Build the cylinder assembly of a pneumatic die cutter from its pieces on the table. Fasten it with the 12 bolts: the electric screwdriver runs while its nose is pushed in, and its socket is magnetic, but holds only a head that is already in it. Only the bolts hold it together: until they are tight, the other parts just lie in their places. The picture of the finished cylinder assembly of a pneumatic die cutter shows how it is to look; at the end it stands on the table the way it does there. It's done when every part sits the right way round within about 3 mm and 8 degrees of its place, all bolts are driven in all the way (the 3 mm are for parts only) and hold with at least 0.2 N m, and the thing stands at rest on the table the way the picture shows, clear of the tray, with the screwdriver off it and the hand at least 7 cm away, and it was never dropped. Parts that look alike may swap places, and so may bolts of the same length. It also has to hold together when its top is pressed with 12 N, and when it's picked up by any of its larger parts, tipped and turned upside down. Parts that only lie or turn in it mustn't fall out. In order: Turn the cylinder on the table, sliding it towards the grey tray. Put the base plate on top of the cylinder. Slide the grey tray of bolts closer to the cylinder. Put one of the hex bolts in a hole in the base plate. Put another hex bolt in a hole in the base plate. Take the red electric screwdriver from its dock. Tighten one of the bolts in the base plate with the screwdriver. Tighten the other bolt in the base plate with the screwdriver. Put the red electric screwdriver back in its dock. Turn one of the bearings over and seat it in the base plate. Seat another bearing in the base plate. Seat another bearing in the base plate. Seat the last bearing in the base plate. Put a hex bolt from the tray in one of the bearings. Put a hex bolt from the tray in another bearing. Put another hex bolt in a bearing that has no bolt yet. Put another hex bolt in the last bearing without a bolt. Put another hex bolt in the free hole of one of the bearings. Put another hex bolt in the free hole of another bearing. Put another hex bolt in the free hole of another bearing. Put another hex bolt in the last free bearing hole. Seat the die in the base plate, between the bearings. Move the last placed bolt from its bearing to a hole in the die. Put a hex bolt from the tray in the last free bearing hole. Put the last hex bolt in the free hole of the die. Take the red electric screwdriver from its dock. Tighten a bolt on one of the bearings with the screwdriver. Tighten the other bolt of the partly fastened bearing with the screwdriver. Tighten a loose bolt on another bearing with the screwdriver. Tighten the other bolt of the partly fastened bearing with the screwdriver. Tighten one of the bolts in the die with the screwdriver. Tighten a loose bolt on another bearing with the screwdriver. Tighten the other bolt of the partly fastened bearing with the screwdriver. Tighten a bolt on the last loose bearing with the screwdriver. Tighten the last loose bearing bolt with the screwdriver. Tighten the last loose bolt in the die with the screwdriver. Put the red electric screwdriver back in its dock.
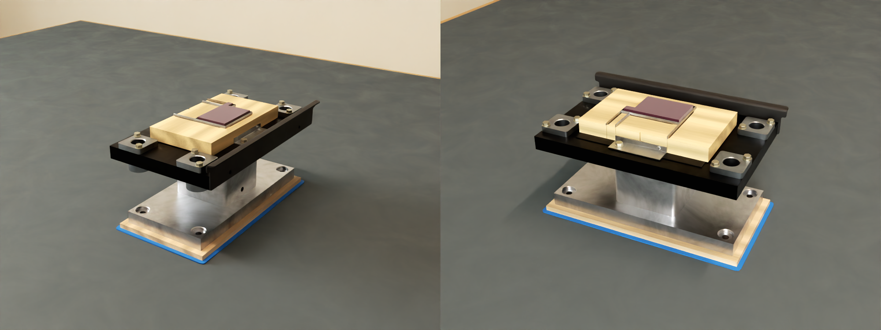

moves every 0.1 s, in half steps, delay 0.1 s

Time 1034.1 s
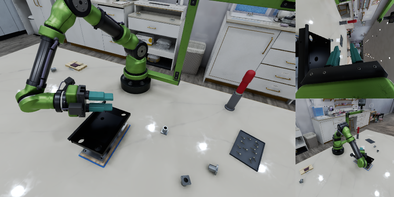C542 R478586338595518525516402510026e448522374

R554514505493464507500
R552512507492464509500
R551510509492466509500e539496474
R552512507490466509500
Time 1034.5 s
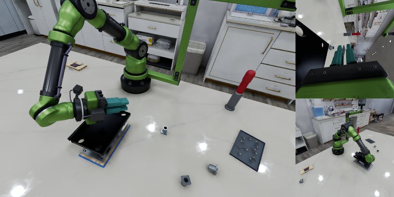C542 R488589339586524546517403518014e454523368

R552512505488466508500
R552510503489466506500
R552510503489466506500
R552510503488466508500
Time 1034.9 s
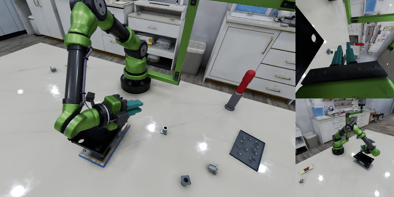C542 R501592340567534566516406532014e462522363

R552512503486468508500
R553514501485468507500
R553516501483468505500
R552516503483468505500
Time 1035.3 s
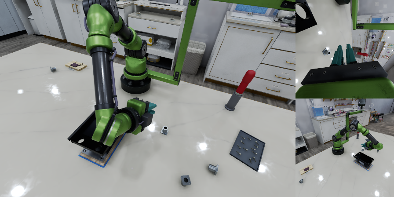C542 R513594341547545576511411545014e472523359

R553514501483468505500
R557514500483468505500
R557516498481470505500
R560516496479470503500
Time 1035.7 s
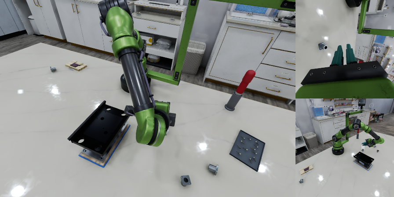C542 R525598341526556579502418558014e482523356

R560516496479470503500
R559516498479470503500
R559514498478472500500e556500504
R562512496478472500500
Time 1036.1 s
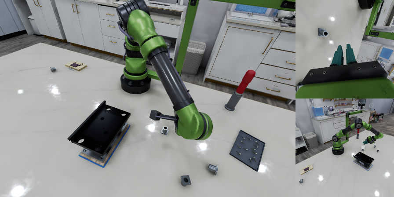C542 R536601340509567574491427567014e493524355

R562512496476472498500
R566514495476472498500
R566514493476472498500
R566516491474474496500
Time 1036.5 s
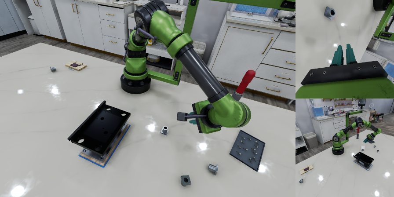C542 R552604339493580559472441576014e505525356

R568516491475474494500
R570516492475474492500
R575516490475474492500
R575514490473476489500
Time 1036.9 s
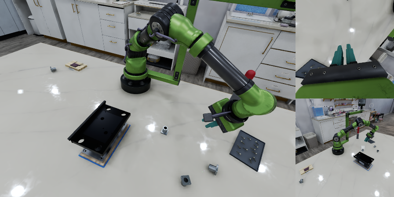C542 R567608337487590541454458578014e516527358

R574514492473476489500
R578512493474476487500
R582512494474478485500
R582512494474478485500
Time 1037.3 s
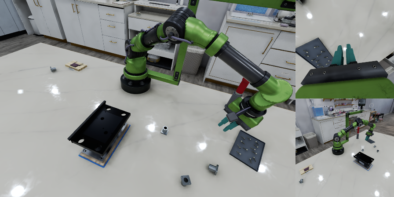C542 R584611336489597521437477574014e525530361

R578516493476478486500e530520505
R566520491480482486500
R548524492484488489500e513524494
R525524494491494494500
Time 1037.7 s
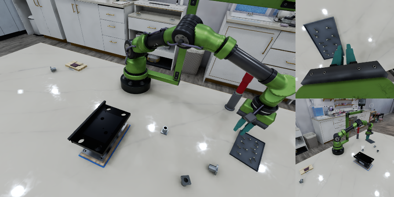C542 R599614334497600503425495566014e533534363

R507522495496498497500
R500516498e495510491
hold
R500504500
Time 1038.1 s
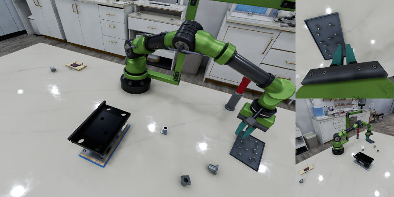C542 R601618333499600500424499565014e533537361

hold
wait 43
R500500500500500500495
R500510502
R501522504500500498500
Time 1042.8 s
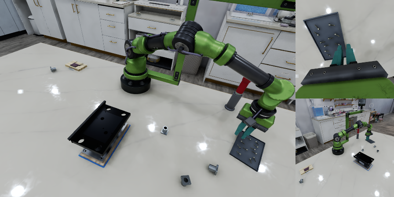C542 R601619333499600500424499565014e533538361

R501526504
R502520500
R500512500
R500506500
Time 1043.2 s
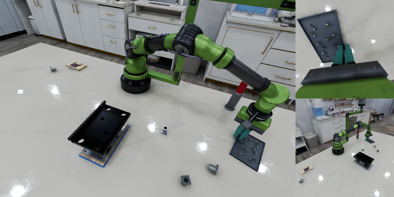C542 R602624334499600500424499565008e534540360

R498504500
R498504500
hold
R500502500
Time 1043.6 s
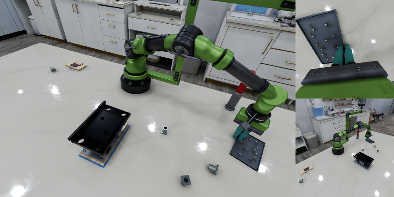C542 R601625334500600500424499565008e534540360

R500502500500500500497
hold
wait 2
R498502502500500502497
hold
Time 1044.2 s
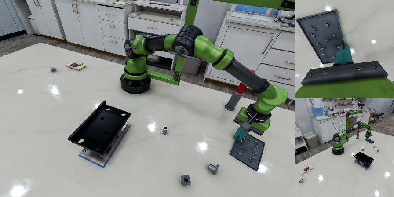C542 R602624334500600500424500565003e534540360

hold
R498502502500500500504
hold
hold
hold
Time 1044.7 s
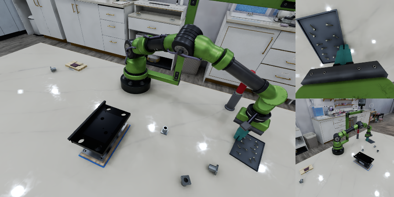C542 R602624334500600500424500565002e533540360

hold
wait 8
R491502505502502502500
R479502506502506502500
R463502512502512502500
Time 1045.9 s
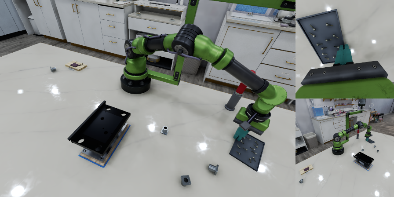C542 R601624334500600500424501565003e533539360

R453502514502516502500
R449502514502520502500
R447502511501520504500
R445502511501520504500
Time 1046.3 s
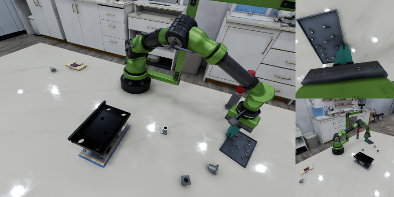C542 R594625337502600499429502571003e527534359

R443498511503522505500
R443498511502522502500
R443498513501522504500
R445498513500522502500
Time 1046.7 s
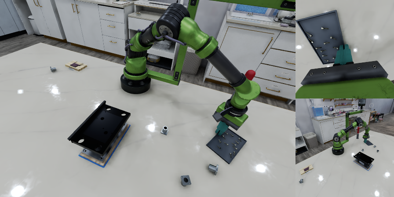C542 R583624339501600500437500578002e520528359

R445500513500522502500
R443500513501522504500
R441498510501522504500
R446498509501520504500
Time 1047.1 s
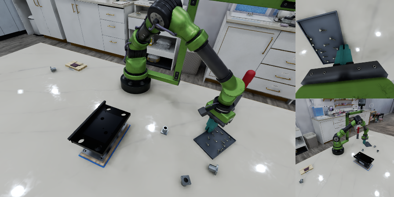C542 R573624342501600500447501585002e514521361

R454498508501518504500
R464498508502516502500
R470498507501514504500
R477498504
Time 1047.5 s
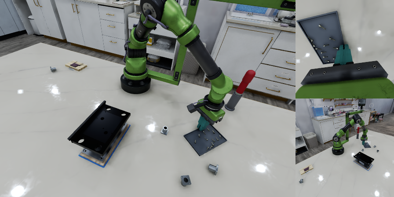C542 R566624344501600500454500589003e509517364

R484498501502510502500
R488498500500508502500
R490498498500506502515
R492504497500506502506
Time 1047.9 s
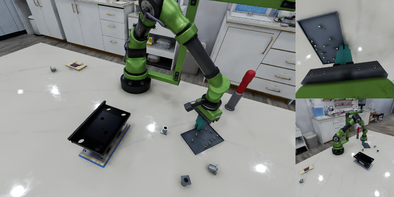C542 R564624345501600500456500590003e508516364

R494504497
hold
hold
hold
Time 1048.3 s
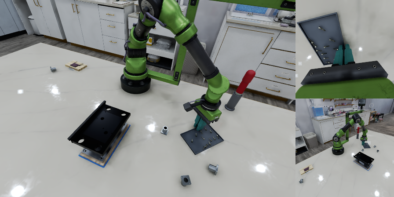C542 R563625344500600500458500591007e508516364

hold
hold
hold
hold
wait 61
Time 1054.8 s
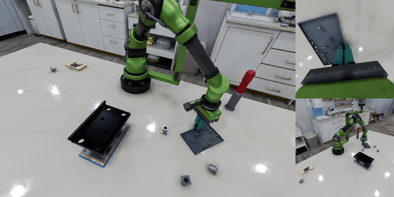C542 R563625344500600500459500591007e508516364

hold
hold
hold
hold
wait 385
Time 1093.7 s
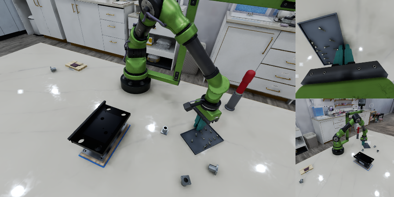C542 R563625344500600500459500591007e508516364

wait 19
R500498500
R500480500500498502500
R501460496500494502510e484488509
R493464485498482502500
R487480471495470503500
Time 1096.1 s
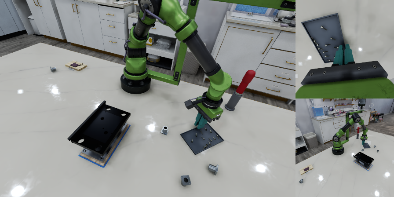C542 R563620344499600500457500590007e506515366

R483490469497464506500
R483492469497462506500
R481492468495464505500
R479492468495464507500
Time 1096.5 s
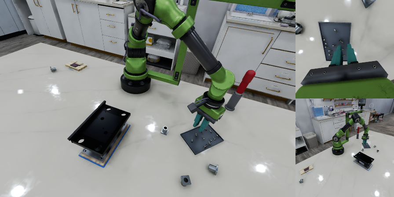C542 R560617338496600497436500576017e503515365

R477492470497464508500
R477492468499464508500
R479490468499464508500
R481494468497464508500
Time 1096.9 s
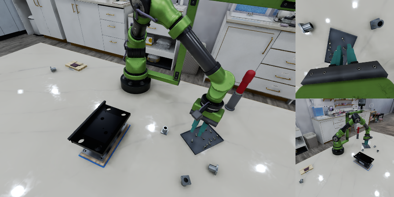C542 R555615331493599493417498556017e501515364

R482504473499470508500
R486516477499476508500
R494522487499484504500
R501520496
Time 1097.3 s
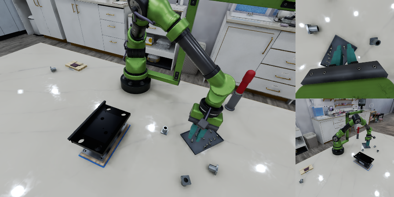C542 R551616325489599490407493536017e501516362

R500516498
R498510498
R498506500
hold
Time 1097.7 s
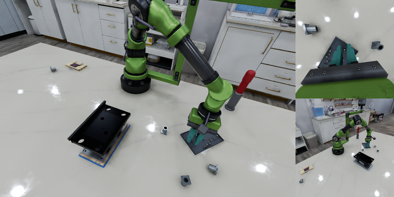C542 R551619324489599490406493533017e501518361

hold
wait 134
R500502498500500500493
R503510496500498500500
R505518497
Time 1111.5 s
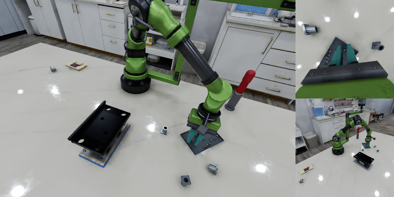C542 R551620324489599489406493533017e501518361

R503516496
R500512498
R500508498
R500506500
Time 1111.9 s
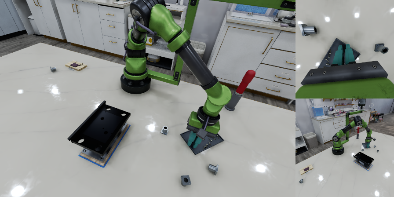C542 R551623323489599489406493532010e502520359

hold
hold
R500502500500500500489
hold
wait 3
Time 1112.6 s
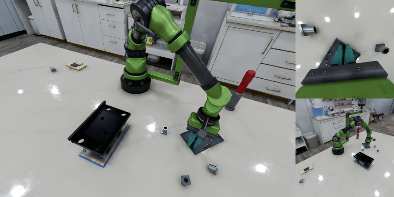C542 R551624323489599489406493532011e503521359

R500502500
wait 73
R500498500
R501476504498500502500
R499454506497502504500
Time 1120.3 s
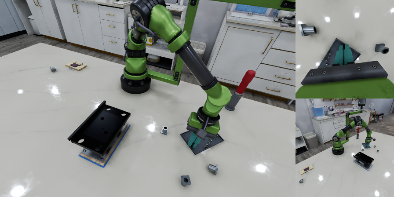C542 R551623323489599489406493532006e502521359

R479452503490508510500
R456460498482516519500
R441472498480518525500
R436480495480518525500
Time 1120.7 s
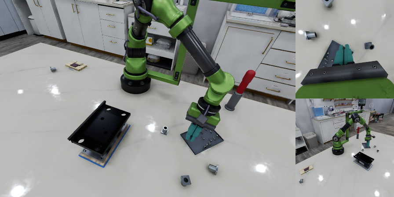C542 R545614324478596481409487540006e503514365

R432482492480520525500
R432482492478520525500
R434482493478518525500
R436482493480518525500
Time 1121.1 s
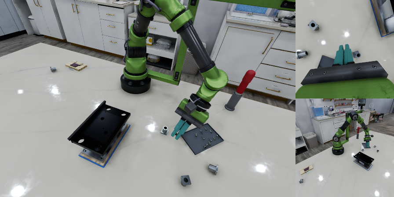C542 R532610322460587472418480554006e506510371

R436484493480520525500
R436484493477520527500
R436482493477520527500e511506496
R436480493480518525500
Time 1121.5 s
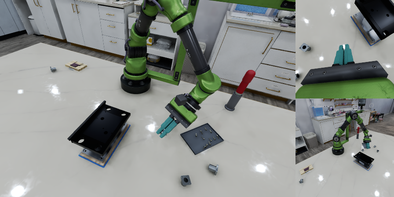C542 R516606321438570466433475570006e509509373

R437480491480518525500
R438480493478520525500
R440480496478520525500
R442480494480518525500
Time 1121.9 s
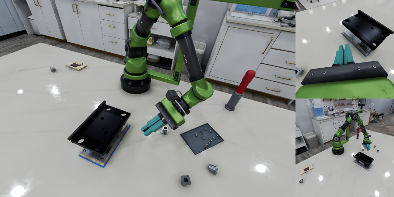C542 R503601319422552466449477583006e511511372

R440480496480518525500
R440480498478520525500
R439480500478520525500
R439480500480518525500
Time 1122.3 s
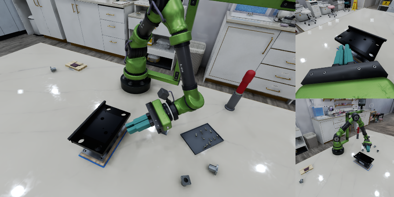C542 R489597318409531471465484592006e514514369

R439480500480518525500
R443484500480518525500
R451498500480516521500
R462512499485512516500
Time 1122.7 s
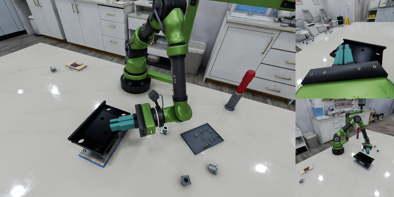C542 R477593318402509481481494598006e517519365

R478520500492508509500
R492524501
R498518502
R500510500
